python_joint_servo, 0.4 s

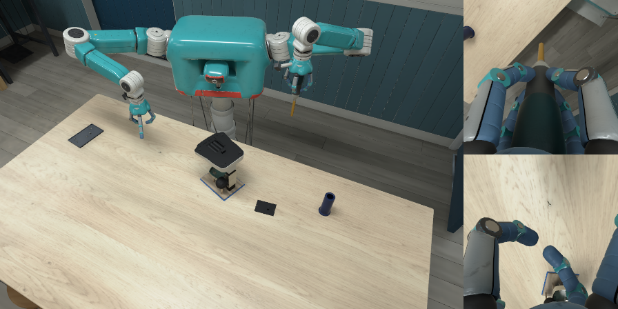R joints 85 83 -88 135 -88 73 147, 330 -296 187, 0 0 -100, -20 98 0, 12, tips 0 -13 111, 96 0 109, 0 13 111, -93 0 112. L joints 88 87 -48 119 -59 110 -50, 332 329 412, -1 0 -100, -34 -94 0, 22, tips 0 17 123, 17 0 123, 0 -19 122, -19 0 122. Torso joints 444. Base. Camera 1287 197 1079, -67 -8 -74, -10 99 -1
right.servo_j([1.479, 1.450, -1.530, 2.351, -1.536, 1.279, 2.561])
right.gripper.move(0.012)
right.move_thumb(0.000, -0.013, 0.111)
right.move_index(0.096, 0.000, 0.109)
right.move_middle(0.000, 0.013, 0.111)
right.move_ring(-0.093, 0.000, 0.112)
left.servo_j([1.538, 1.521, -0.837, 2.070, -1.035, 1.916, -0.879])
left.gripper.move(0.022)
left.move_thumb(0.000, 0.017, 0.123)
left.move_index(0.017, 0.000, 0.123)
left.move_middle(0.000, -0.019, 0.122)
left.move_ring(-0.019, 0.000, 0.122)
torso.move(0.444)
base.move(0.000, 0.000, 0.000)

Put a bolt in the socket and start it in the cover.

right.servo_j([1.360, 1.250, -1.665, 2.296, -1.801, 1.157, 2.567])
right.move_middle(0.000, 0.013, 0.112)
right.move_ring(-0.096, 0.000, 0.109)
left.servo_j([1.565, 1.517, -0.839, 2.052, -1.022, 1.935, -0.877])
left.gripper.move(0.008)
left.move_thumb(0.002, -0.007, 0.109)
left.move_index(-0.017, 0.001, 0.097)
left.move_middle(0.007, 0.012, 0.101)
left.move_ring(0.008, 0.000, 0.104)
torso.move(0.436)
